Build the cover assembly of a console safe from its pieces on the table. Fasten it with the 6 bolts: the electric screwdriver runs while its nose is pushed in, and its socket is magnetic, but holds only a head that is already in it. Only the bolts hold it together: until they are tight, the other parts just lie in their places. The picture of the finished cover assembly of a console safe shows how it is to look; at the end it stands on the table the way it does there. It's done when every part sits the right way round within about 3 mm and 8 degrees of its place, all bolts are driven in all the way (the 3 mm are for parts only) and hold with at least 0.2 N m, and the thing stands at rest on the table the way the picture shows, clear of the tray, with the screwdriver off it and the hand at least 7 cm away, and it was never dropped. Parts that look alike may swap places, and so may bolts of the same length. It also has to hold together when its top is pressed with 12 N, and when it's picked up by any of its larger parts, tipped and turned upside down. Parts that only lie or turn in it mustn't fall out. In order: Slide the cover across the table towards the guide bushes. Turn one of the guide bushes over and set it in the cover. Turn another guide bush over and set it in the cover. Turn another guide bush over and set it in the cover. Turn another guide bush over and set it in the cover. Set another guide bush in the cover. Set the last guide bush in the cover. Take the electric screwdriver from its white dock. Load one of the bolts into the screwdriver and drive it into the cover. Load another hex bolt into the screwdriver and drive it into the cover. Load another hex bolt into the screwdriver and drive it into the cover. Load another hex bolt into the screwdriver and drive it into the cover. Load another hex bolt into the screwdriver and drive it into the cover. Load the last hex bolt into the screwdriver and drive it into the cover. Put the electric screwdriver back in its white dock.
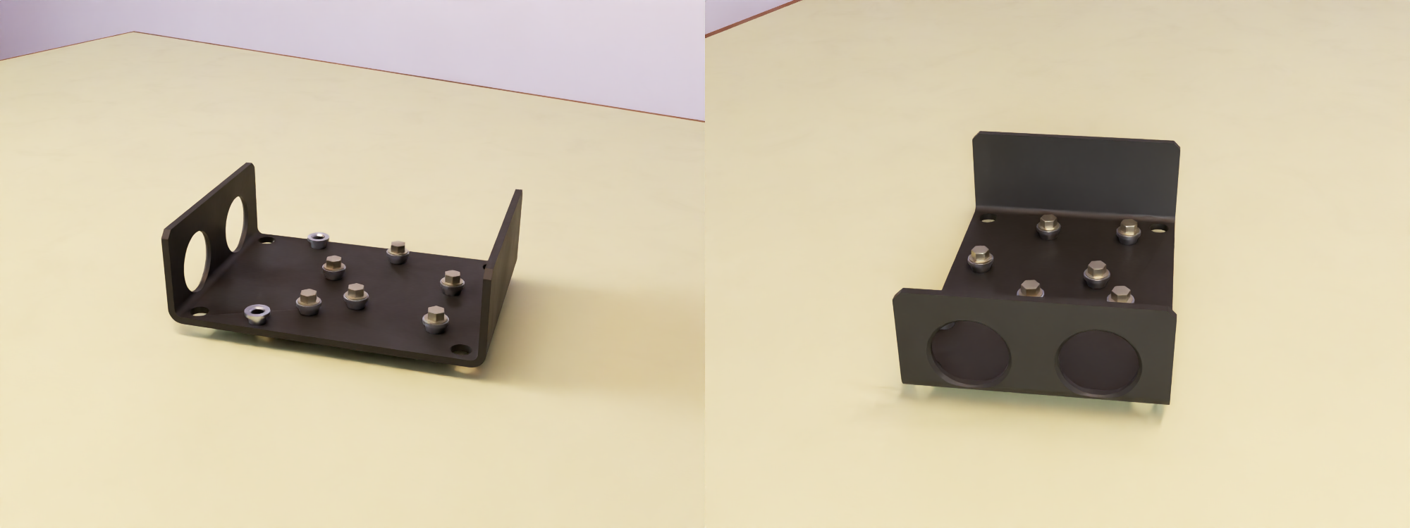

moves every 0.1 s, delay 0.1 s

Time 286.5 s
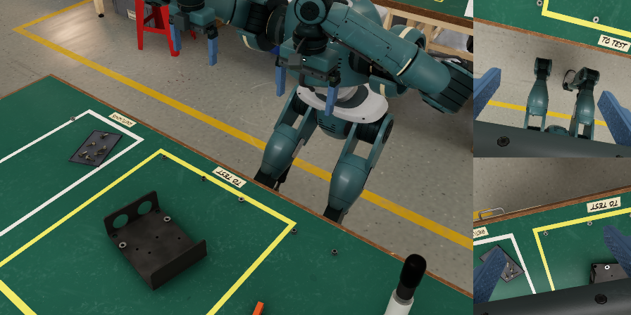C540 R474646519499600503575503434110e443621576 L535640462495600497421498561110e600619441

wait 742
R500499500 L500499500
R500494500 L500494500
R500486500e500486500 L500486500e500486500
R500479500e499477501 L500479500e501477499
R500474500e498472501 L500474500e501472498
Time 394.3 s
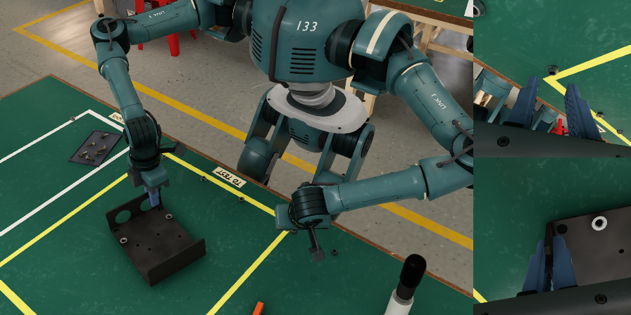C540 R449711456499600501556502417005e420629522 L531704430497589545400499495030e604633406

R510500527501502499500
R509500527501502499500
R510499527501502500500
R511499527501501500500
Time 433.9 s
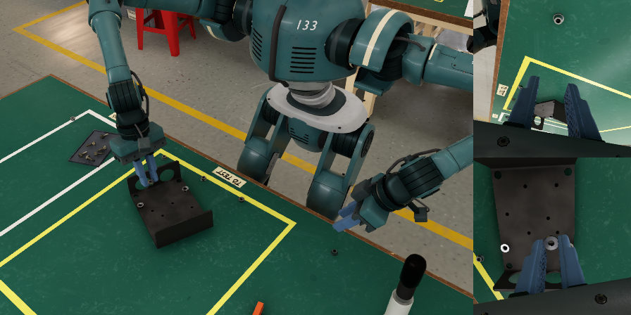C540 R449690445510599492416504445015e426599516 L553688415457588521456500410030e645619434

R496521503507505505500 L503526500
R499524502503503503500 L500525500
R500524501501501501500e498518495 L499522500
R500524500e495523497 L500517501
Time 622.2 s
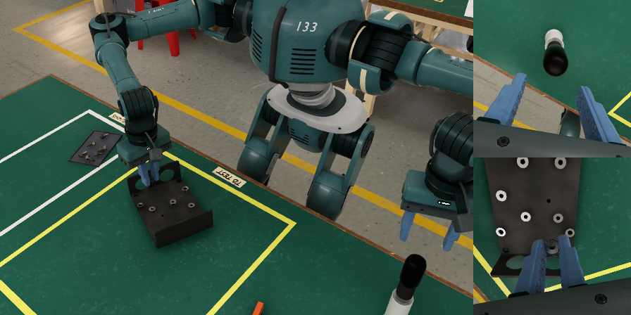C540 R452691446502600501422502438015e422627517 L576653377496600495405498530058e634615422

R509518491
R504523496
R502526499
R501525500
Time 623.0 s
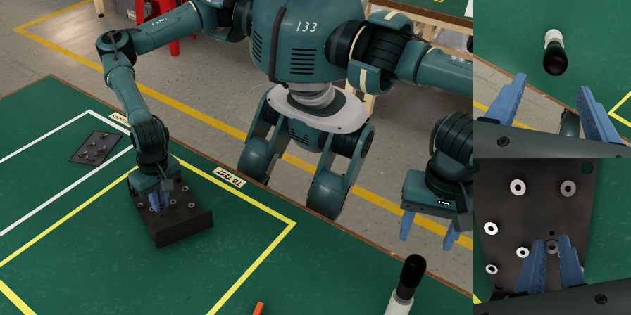C540 R455709443502600501422502437015e425636513 L576653377496600495405498530058e634615422

hold
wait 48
R500501501
R501503501
R501505500
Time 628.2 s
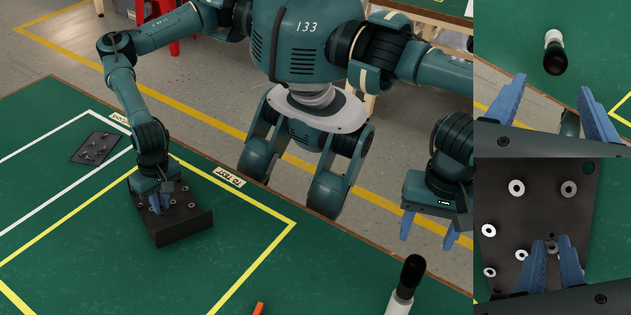C540 R455709444502600501422502438015e425636513 L576653378496600495405498530058e634615422

R500507499
R500507499
R500507500
R500506500
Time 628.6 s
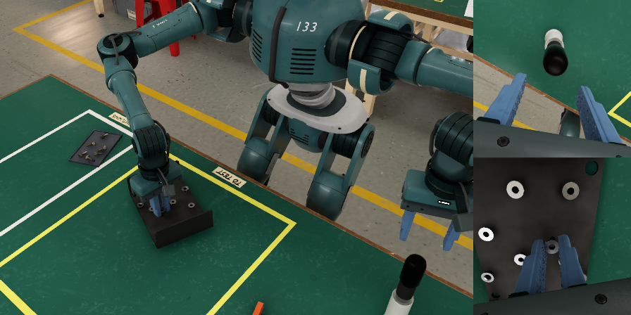C540 R455712443502600501422502437015e426638513 L576653378496600495405498530058e634615422

R500505500
R500503499
hold
R501501500
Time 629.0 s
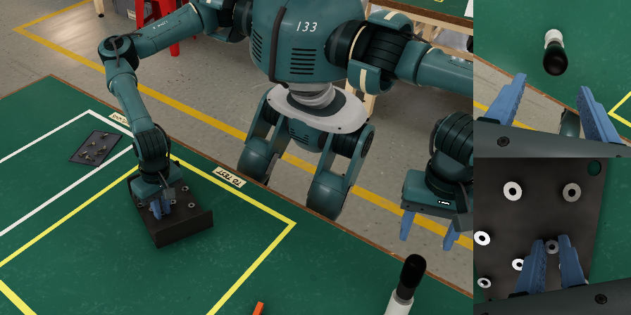C540 R455714443502600501422502437015e426639513 L576653378496600495405498530058e634615422

R501501500500500500515
R500500500500500500507
hold
hold
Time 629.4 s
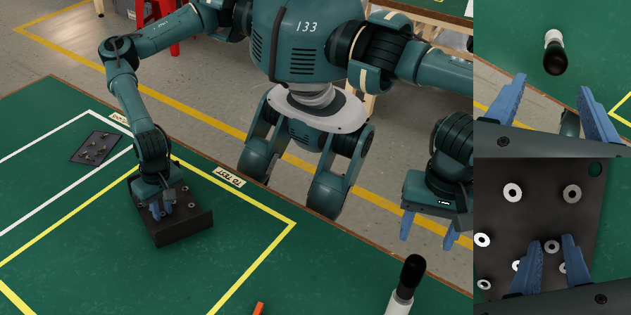C540 R455714443502600501422502438022e426639513 L576653378496600495405498530058e634615422

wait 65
R500499500
R500494500
R500488500
R500479500
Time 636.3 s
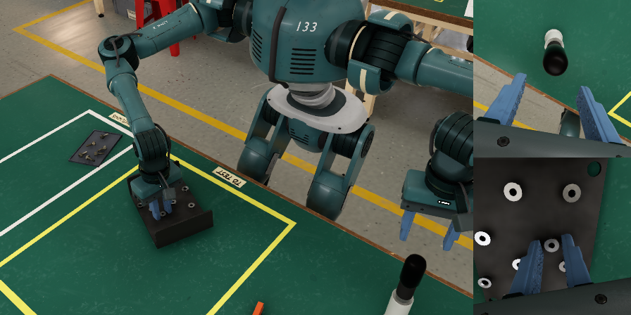C540 R455712443502600501422502437022e426637513 L576653378496600495405498530058e634615422

R499472500
R498467502
R497465507500499500540
R495468516500498500540e490481515
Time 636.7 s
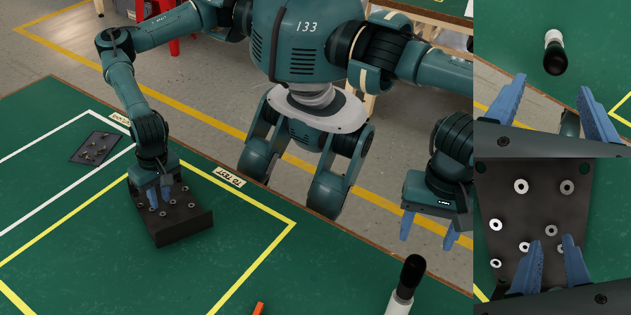C540 R455700444502600501422502437024e423631515 L576653377496600495405498530058e634615422

R492473524500497500540 Le500500500
R490478531501495500540
R487482537501494500540
R484487543500494500540
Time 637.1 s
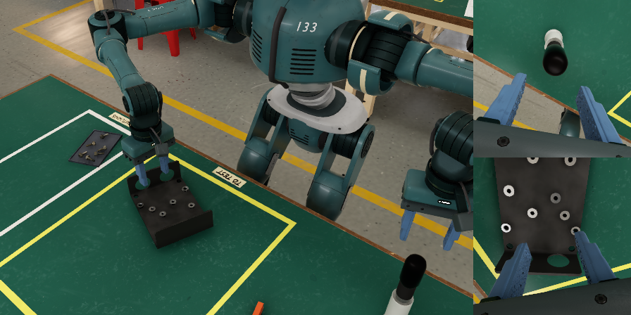C540 R451688455502600501426502433060e418624528 L576653378496600495405498530058e634615422

R483489545500494499540
R485489540501494499537
R489490531501495500500
R492492521
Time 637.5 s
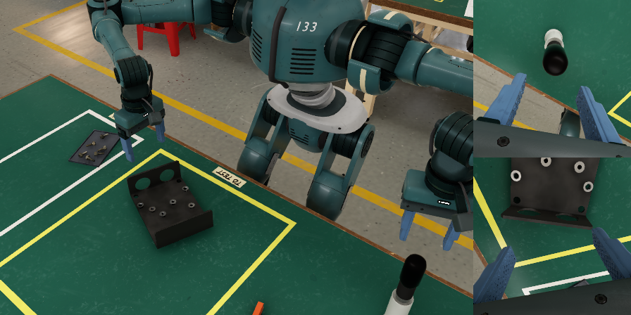C540 R444683473502600501432502427096e415622546 L576653378496600495405498530058e634615422

R494495513500499500500
R496498506500499500500
hold
hold
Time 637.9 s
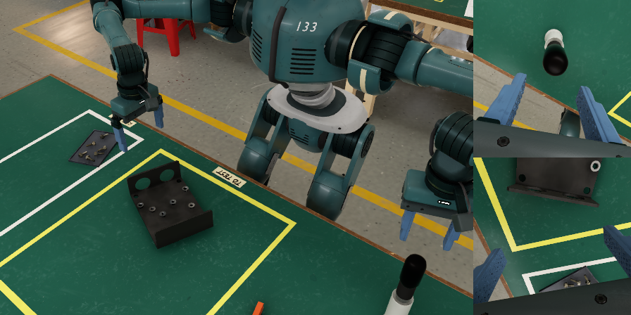C540 R442681478502600501434502425110e414622550 L576653378496600495405498530058e634615422

hold
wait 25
L500502499
L500504498
L499509497
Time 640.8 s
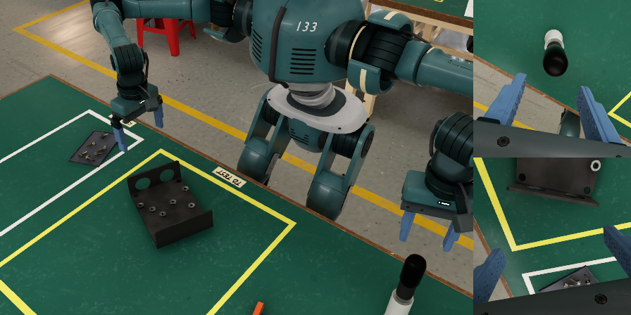C540 R442682478502600501434502425110e414622550 L576653377496600495405498530058e634615422

L497514495501501499500
L496518495
L496521496
L498523497
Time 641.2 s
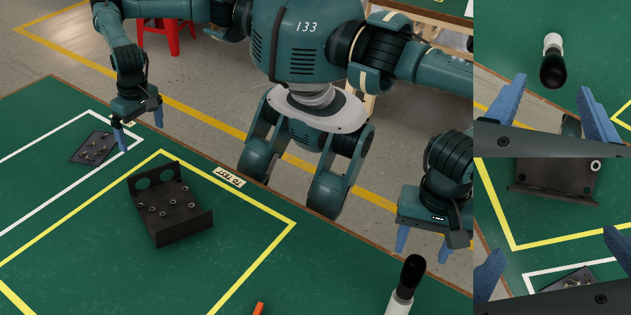C540 R442682478502600501434502425110e414622550 L574661375497600497405498531058e632615421

L500524498
L500524500
L500523501
L500522500
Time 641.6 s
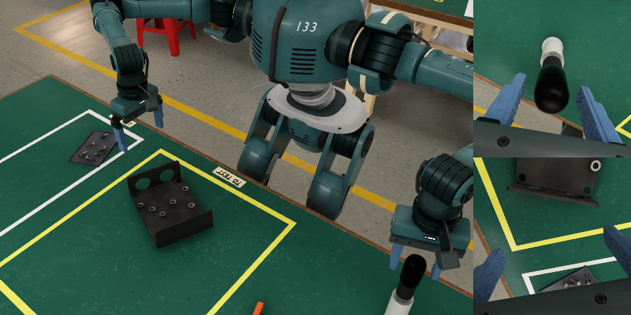C540 R442682478502600501434502425110e414622550 L574671375497600497405498531058e633617421

L501520500
L501516500
L500510500
L500505500
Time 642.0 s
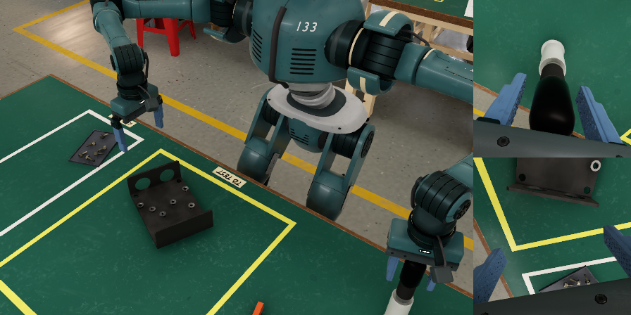C540 R442682478502600501434502425110e414622550 L574678375497600497405498531058e633618421

L500502500
hold
hold
L500500500501500500460
L500500500501500500460
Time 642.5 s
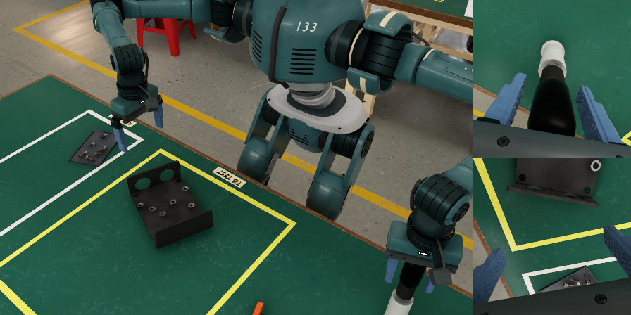C540 R442682478502600501434502425110e414622550 L574679375497600497405498531058e633618421

L500500500500500500460
L500500500500500500460
L500499500500500500464
hold
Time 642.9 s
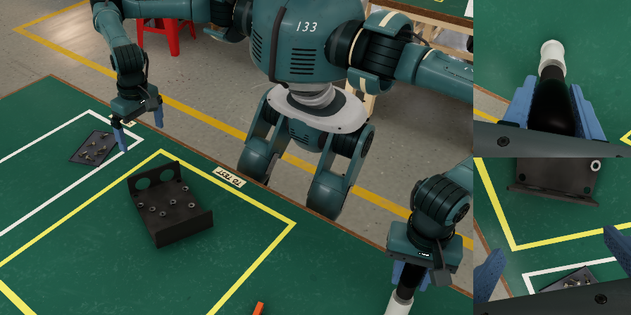C540 R442682478502600501434502425110e414622550 L574679375497600497405498531036e633618421

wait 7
L500498500
L500495500
L500490501
L499486501
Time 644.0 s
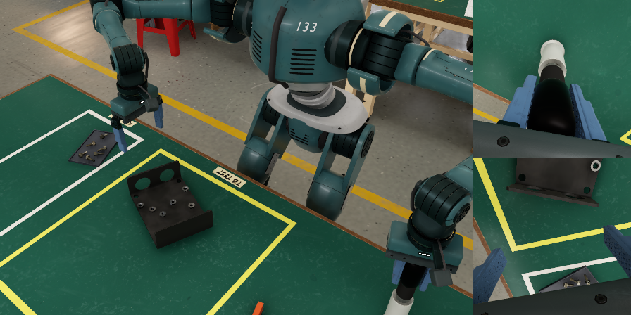C540 R442682478502600501434502425110e414622550 L575678375497600497405498531036e633618421

L499481501
L499476500
L500472500
L501469500
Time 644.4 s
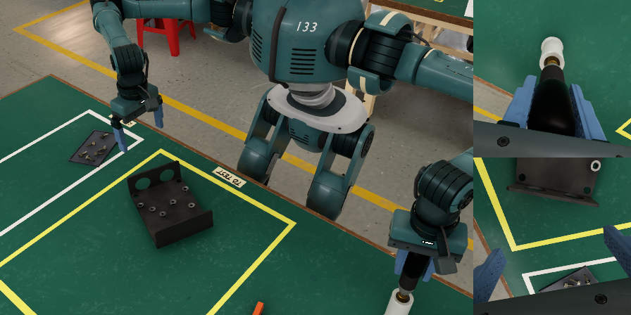C540 R442682478502600501434502425110e414622550 L574669375497600497405498531036e633617421

L501467500
L500465500
L500469500
L500474500
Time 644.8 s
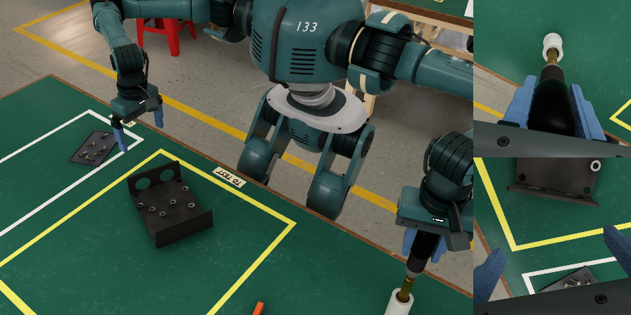C540 R442682478502600501434502425110e414622550 L575655375497600497405498531036e632614420

L501481501
L501487500
L500493500
hold
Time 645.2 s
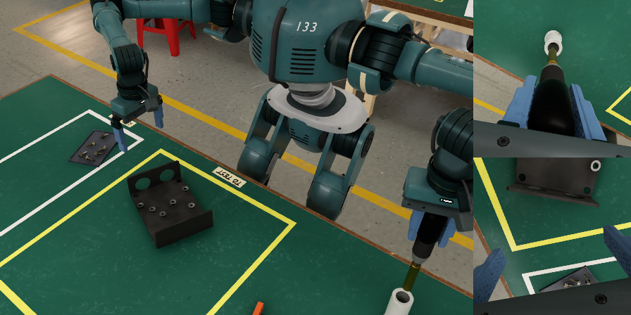C540 R442682478502600501434502425110e414622550 L575648375497600497405498531036e631613420

hold
hold
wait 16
B500498500
B500493500
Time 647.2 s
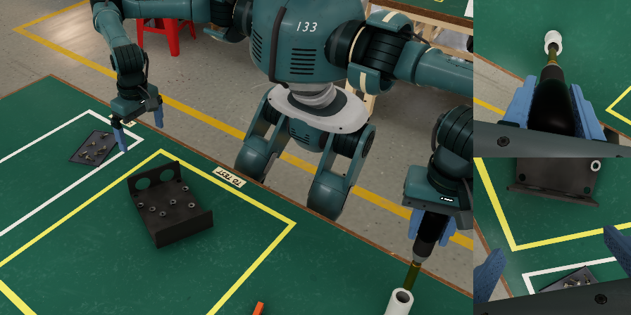C540 R442682478502600501434502425110e414622550 L575648375497600497405498531036e631613420

B500487500
B501481500
B501475500
R500500500 B501471501
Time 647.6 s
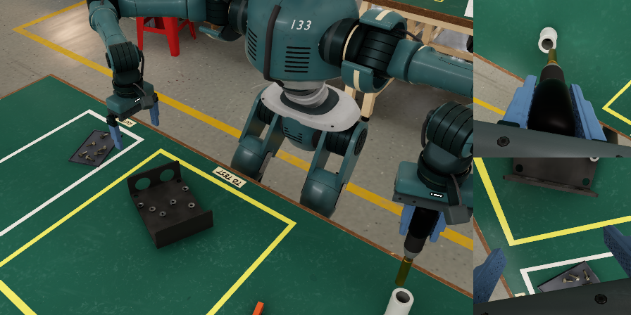C540 R437681482502600501434502425110e408622555 L570648379497600497405498531036e624613424

B501468501
B501466500
B501465500
B501466501
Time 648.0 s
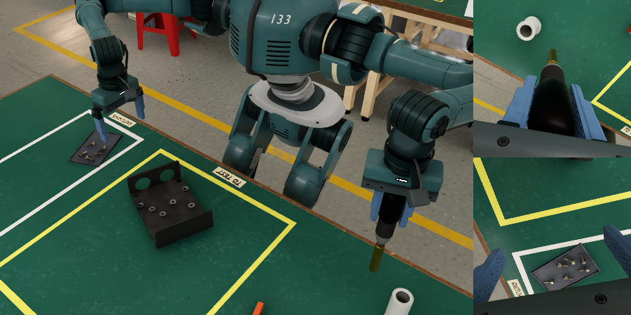C540 R426681490502600501434502425110e396622563 L558648388497600497405498531036e613613433

B501467501
B501470500
B501473500
B500478500
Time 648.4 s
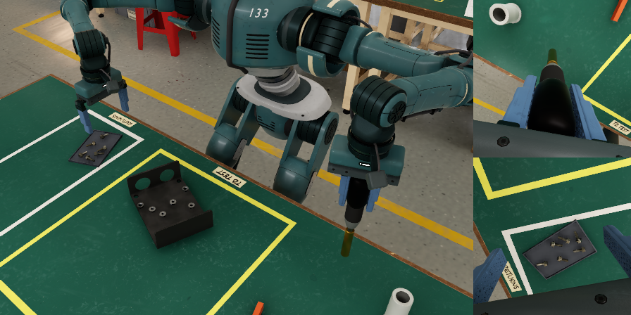C540 R415682499502600501434502425110e385622571 L547648396497600497405498530036e602613441

B500483500
B500490500
B500496500
hold
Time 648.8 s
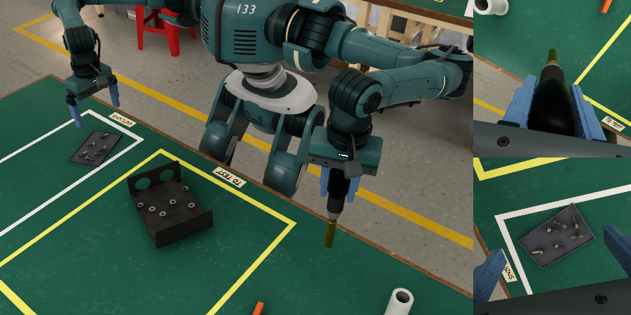C540 R409682503502600501434502425110e381622574 L542648400497600497405498530036e598613444

hold
hold
hold
hold
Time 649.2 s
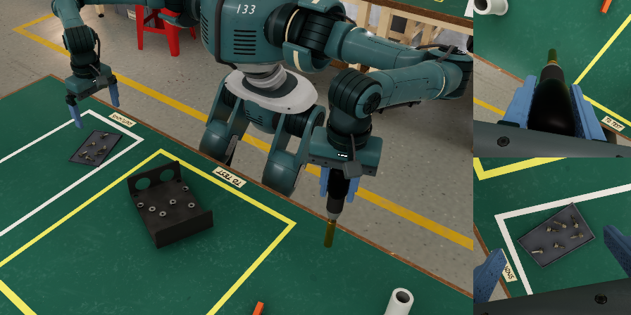C540 R410681502502600501434502425110e381622574 L542648400497600497405498530036e598613444

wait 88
R499501501500499500460 L498499501
R496503503500495499460 L494499504
R493507506500489497460 L487498509
R488512509500482496460 L479496515
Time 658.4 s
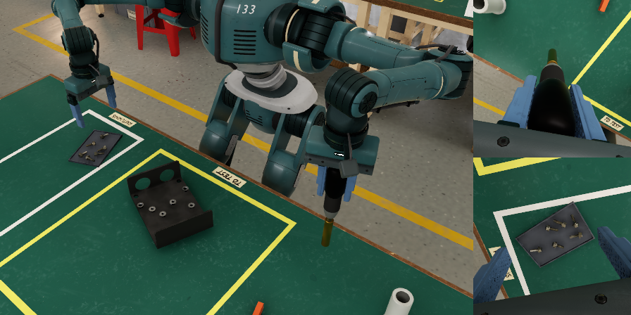C540 R408683504504600501441503420089e381623576 L539648402497600497405498530036e597612444

R483516512500476495460 L472495520
R479520515500470493460 L465495524
R477523517499466492460 L460495527
R477524517498466492468 L459496529e481486490
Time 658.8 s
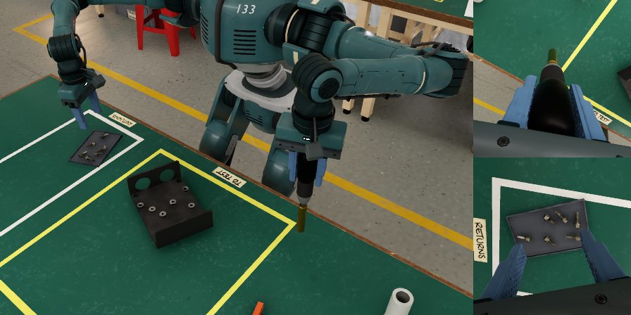C540 R400691511513599505480507402053e382626584 L525646412497600497405498530036e592609440

R478524515498470493500 L460497530
R483524511498476495500 L461497530
R488523508498483496500 L460497529e473485491
R493520504499490498500 L459496527
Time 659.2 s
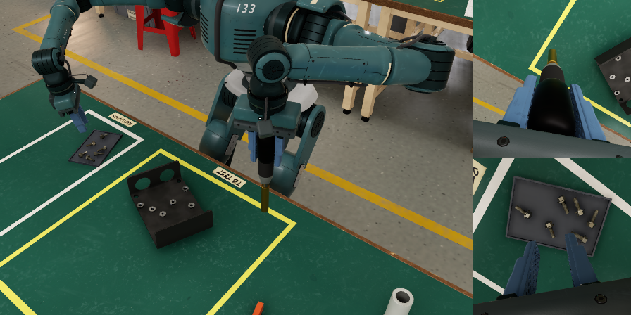C540 R393701517520598508517504402030e383630587 L507645425497600497405498530036e581603436

R497516501500496499500 L459495527
R499511499 L458493528e463482494
R500506500 L458492529
L458493529
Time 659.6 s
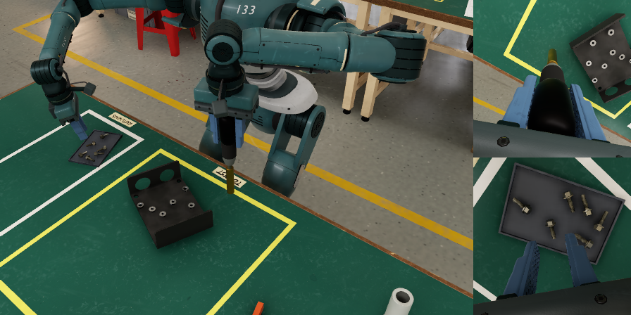C540 R392706518521597508521504402030e383632586 L489643437497600497405499530036e565595433

R500501500 L459496528
L459496527e458486502
R500500500 L458496528
R500499500499499500500 L458496528
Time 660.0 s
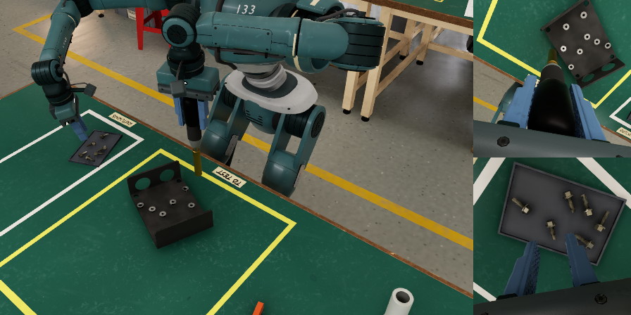C540 R392707518521598508521504402030e383631586 L471641449497600497405498530036e546590434

R500500500 L460496528e458491510
R500500500500500500500 L461495528
L461494528
L461495528
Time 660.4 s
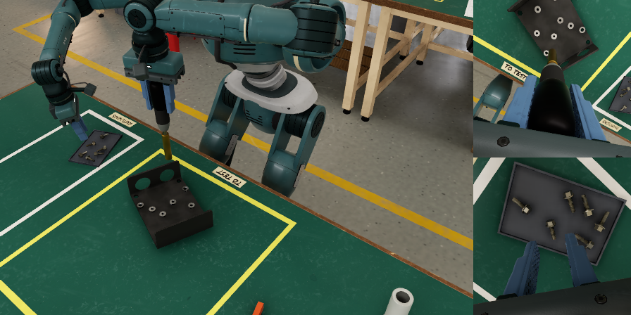C540 R392707518521598508521504402030e383631586 L453640461498600497405499530036e527587439

L461496529e460495521
L461497529
L462497528
L463497526
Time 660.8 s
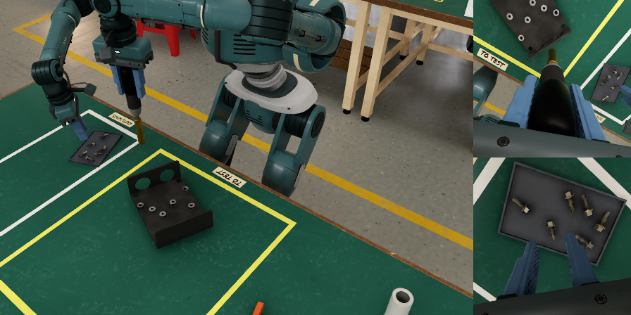C540 R392707518520598508521504402030e383631586 L436639474498600497405499530036e509586449

L466497523
L472497519
L480498513
L489500507
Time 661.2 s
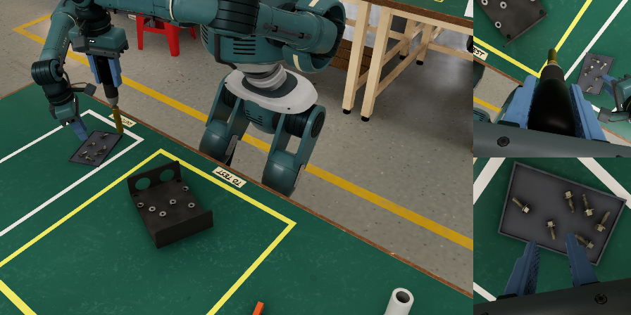C540 R392707518520598508521504402030e383631586 L424638482498600497405499530036e497588459

L495502503
L498502501
L499501501
L500501501
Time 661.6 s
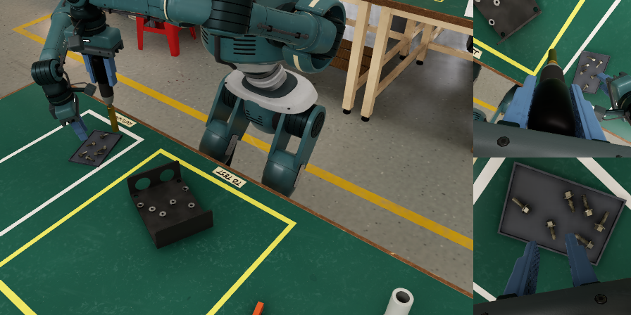C540 R392707518521598508521504402030e383631586 L422639483497600497405498530036e495588460

hold
hold
hold
L500499500
hold
hold
L500499500
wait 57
R500500500500500500480
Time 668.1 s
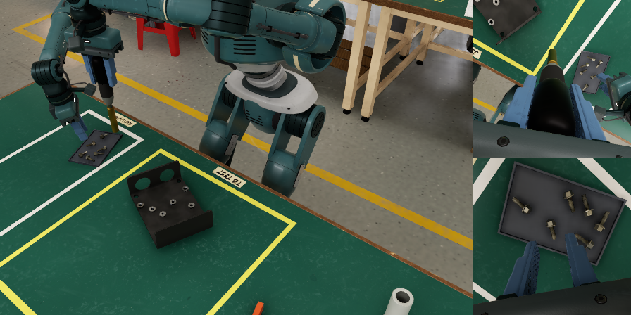C540 R392707518521598508521504402030e383631586 L422639484497600497405498530036e495589460

R500502500
R501505500
R501509499
R501511499
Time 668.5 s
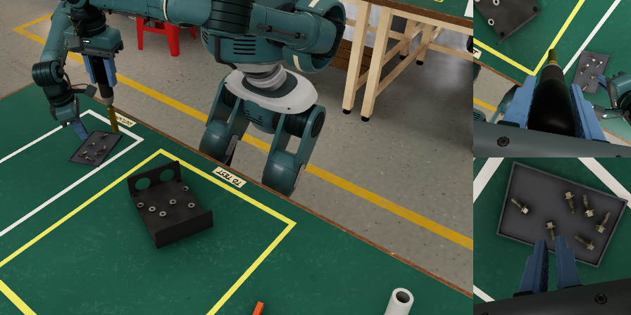C540 R392709518521598508521504402010e383632585 L422639484497600497405498530036e495589460

R502513501
R502514502
R502512501
R501509501
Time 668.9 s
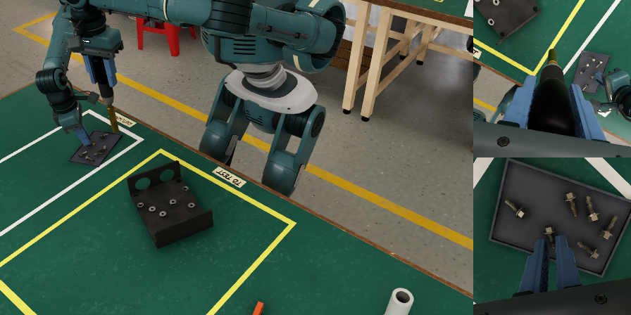C540 R393714518521598508521504402010e383634585 L422639484497600497405498530036e495589460

R501506500
R501504500
R501503500
R500503500e499497499
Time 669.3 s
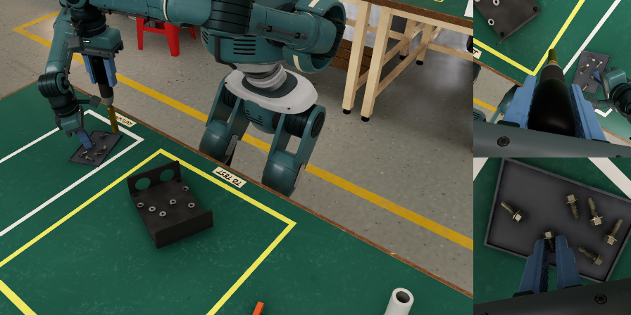C540 R393717518521598508521504402010e383635584 L422639484497600497405498530036e495589460

Le501497501
hold
hold
hold
